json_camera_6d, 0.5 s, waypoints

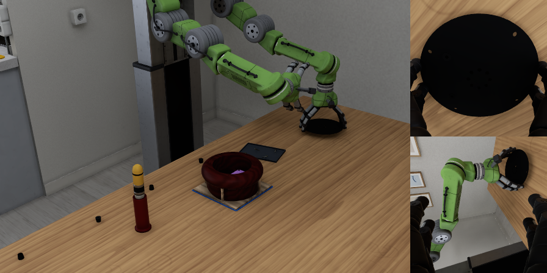R 306 -163 1729, 44 -10 89, -9 98 15, 126, tips 19 -74 147, 18 74 147, -18 73 147, -18 -74 147. L 453 -39 2030, 4 90 43, -100 7 -6, 126, tips 19 80 142, 18 -78 142, -18 -78 143, -18 80 142. Base. Camera 883, -4 -90 -43
{"right": {"position": [0.306, -0.163, 1.729], "rotation": [0.895, 0.144, -0.423, -0.086, 0.984, 0.153], "gripper": 0.126, "thumb": [0.019, -0.074, 0.147], "index": [0.018, 0.074, 0.147], "middle": [-0.018, 0.073, 0.147], "ring": [-0.018, -0.074, 0.147]}, "left": {"position": [0.453, -0.039, 2.030], "rotation": [0.083, 0.430, -0.899, -0.996, 0.075, -0.056], "gripper": 0.126, "thumb": [0.019, 0.080, 0.142], "index": [0.018, -0.078, 0.142], "middle": [-0.018, -0.078, 0.143], "ring": [-0.018, 0.080, 0.142]}, "base": [0.000, 0.000, 0.000]}

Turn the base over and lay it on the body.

{"right": {"position": [0.306, -0.163, 1.729], "rotation": [0.895, 0.145, -0.422, -0.089, 0.985, 0.150], "gripper": 0.126, "thumb": [0.019, -0.074, 0.147], "index": [0.018, 0.074, 0.146], "middle": [-0.018, 0.074, 0.147], "ring": [-0.018, -0.074, 0.147]}, "left": {"position": [0.454, -0.044, 2.028], "rotation": [0.083, 0.430, -0.899, -0.996, 0.075, -0.056], "gripper": 0.126, "thumb": [0.018, 0.061, 0.148], "index": [0.019, -0.048, 0.149], "middle": [-0.017, -0.044, 0.150], "ring": [-0.017, 0.043, 0.150]}, "base": [0.000, 0.000, 0.000]}
